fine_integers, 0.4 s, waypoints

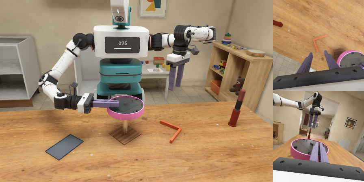R 478 -63 203, 17 99 -1, 98 -17 9, 6. L 440 230 268, 0 0 -100, 59 -81 0, 52. Base. Camera 1258 -123 655, -88 17 -44, 17 98 4
47769,-6273,20308,-12993,-12006,-13952,583,44043,22983,26838,29880,9691,12,5233,0,0,0

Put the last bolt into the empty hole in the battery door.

47766,-6272,20096,-12994,-12022,-13946,0,44041,22981,26839,29838,9677,-39,5233,-2,0,-2
